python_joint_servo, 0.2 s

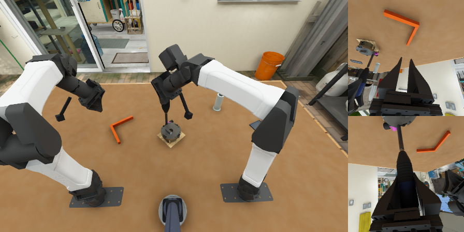R joints 45 12 76 49 89 0, 376 22 982, 47 49 -74, -72 70 1, 37. L joints -12 0 91 74 64 -59, 372 322 944, 32 -39 -86, 78 63 1, 21. Camera -82 -2 1403, 66 -2 -75, -3 -100 0
right.servo_j([0.790, 0.211, 1.327, 0.861, 1.561, -0.001])
right.gripper.move(0.037)
left.servo_j([-0.203, 0.007, 1.581, 1.287, 1.112, -1.033])
left.gripper.move(0.021)

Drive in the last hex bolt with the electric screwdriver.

right.servo_j([0.790, 0.206, 1.336, 0.854, 1.561, -0.001])
right.gripper.move(0.027)
